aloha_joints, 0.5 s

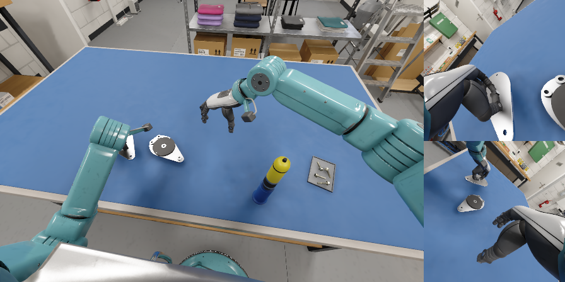R joints 80 15 -74 83 74 -61 -7, 534 51 892, 1 0 -100, 34 94 0, 80, tips 16 1 126, 21 95 126, 4 97 125. L joints 13 20 -4 122 -19 -101 56, 455 378 812, 7 10 -99, -56 -82 -12, 0, tips 17 -36 106, 19 -55 108, 7 -45 63. Torso joints 253. Base. Head 9 53. Camera 163 12 1299, 59 10 -80, 16 -99 0
[0.231, 0.346, -0.074, 2.130, -0.326, -1.770, 0.971, 0.00, 0.017, -0.036, 0.106, 0.019, -0.055, 0.108, 0.007, -0.045, 0.063, 1.400, 0.253, -1.286, 1.443, 1.287, -1.069, -0.129, 0.83, 0.016, 0.001, 0.126, 0.021, 0.095, 0.126, 0.004, 0.097, 0.125, 0.253, 0.000, 0.000, 0.000, 0.160, 0.931]

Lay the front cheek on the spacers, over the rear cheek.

[0.395, 0.160, -0.336, 2.044, -0.570, -1.953, 1.070, 0.00, 0.018, -0.044, 0.102, 0.020, -0.048, 0.104, 0.007, -0.045, 0.063, 1.400, 0.254, -1.286, 1.444, 1.285, -1.070, -0.127, 0.84, 0.015, 0.001, 0.126, 0.021, 0.095, 0.126, 0.004, 0.097, 0.125, 0.253, 0.000, 0.000, 0.000, 0.160, 0.931]
